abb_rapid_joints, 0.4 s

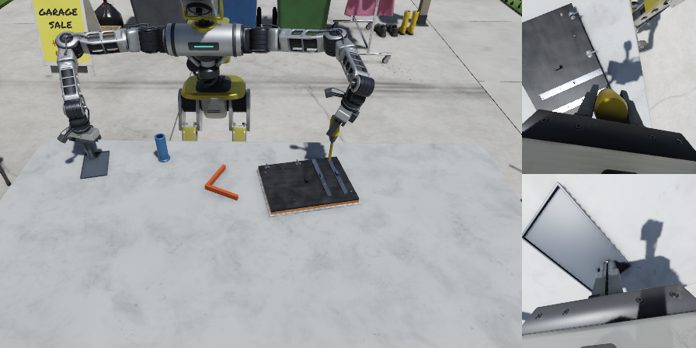R joints 103 79 -128 99 -91 65 35, 373 -441 15, 0 1 -100, -26 -97 0, 2. L joints 115 72 -123 69 -61 96 59, 403 480 163, -15 -34 -93, -91 42 0, 37. Torso joints 350. Base. Camera 1570 227 978, -75 0 -66, -1 100 0
T_ROB_R: MoveAbsJ [102.7,79.0,-127.8,99.3,-91.5,64.5,34.7], vmax, fine, tool0;
T_ROB_R: g_MoveTo 1.8;
T_ROB_L: MoveAbsJ [114.9,72.1,-122.6,68.6,-61.0,95.9,59.0], vmax, fine, tool0;
T_ROB_L: g_MoveTo 37.2;
Set_torso [350.0];
Set_base [0.0,0.0,0.0];

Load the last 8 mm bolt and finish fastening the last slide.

T_ROB_R: MoveAbsJ [105.6,79.9,-124.5,100.0,-87.0,70.7,27.8], vmax, fine, tool0;
T_ROB_R: g_MoveTo 0.0;
T_ROB_L: MoveAbsJ [116.7,72.0,-121.8,69.0,-61.6,98.2,59.9], vmax, fine, tool0;
T_ROB_L: g_MoveTo 27.5;
